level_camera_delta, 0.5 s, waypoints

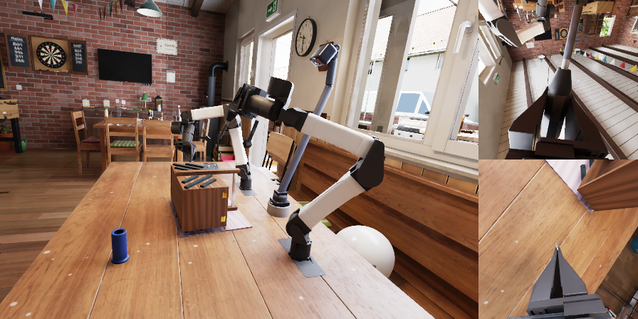R -231 340 1276, -6 89 -46, -31 -45 -83, 1. L -17 44 897, -59 -18 79, -75 -24 -62, 34. Camera 483, 2 24 97, 100 -7 0

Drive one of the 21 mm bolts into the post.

R528437331469520468499 L500500500500500500490
